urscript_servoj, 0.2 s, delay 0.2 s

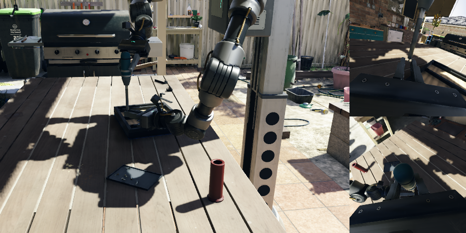R joints 87 -1 -109 96 -23 -28 -73, 506 196 285, 34 70 -63, 90 -43 0, 36. L joints 31 41 -107 83 61 6 -124, 499 202 109, 82 -57 -1, -57 -82 0, 16. Torso joints 854. Base. Camera 453 1439 543, -10 -93 -34, -99 10 2
servoj([1.5121, -0.0127, -1.9053, 1.6724, -0.4078, -0.4870, -1.2687]) # right
rq_move(172) # right
servoj([0.5440, 0.7090, -1.8657, 1.4428, 1.0713, 0.1053, -2.1658]) # left
rq_move(218) # left
set_torso([0.854])
set_base([0.000, 0.000, 0.0000])

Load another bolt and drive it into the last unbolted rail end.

servoj([1.5138, -0.0120, -1.9043, 1.6759, -0.4091, -0.4887, -1.2665]) # right
rq_move(254) # right
servoj([0.5374, 0.7196, -1.8693, 1.4572, 1.0761, 0.1059, -2.1726]) # left
rq_move(223) # left
set_base([0.000, 0.000, -0.0001])
